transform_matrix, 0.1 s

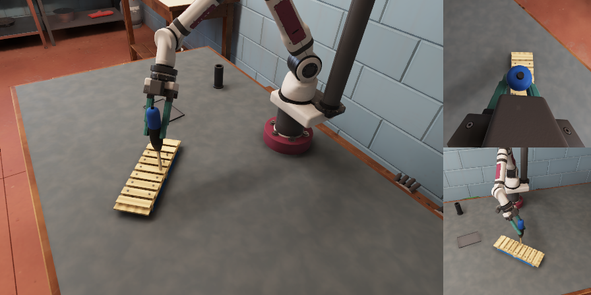R 467 -42 179, 41 40 -82, 69 -72 0, 34. Camera 667 580 685, -42 -63 -66, -85 53 4
matrix: 0.592 0.693 0.412 0.467 0.567 -0.721 0.398 -0.042 0.573 -0.002 -0.820 0.179; gripper: 0.034

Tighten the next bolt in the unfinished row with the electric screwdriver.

matrix: 0.592 0.693 0.413 0.467 0.566 -0.721 0.399 -0.042 0.574 -0.003 -0.819 0.183; gripper: 0.000
